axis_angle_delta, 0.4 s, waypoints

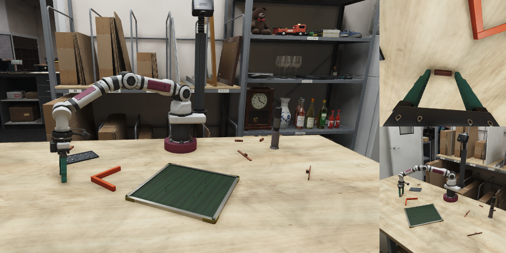R 322 -478 779, 3 -8 -100, 92 39 0, 62. Camera 1264 -126 1212, -96 13 -25, 13 99 2

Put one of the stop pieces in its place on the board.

position: 0.0 0.0 0.0; rotation: -0.15 -0.15 -0.98 0.7; gripper: 5.0
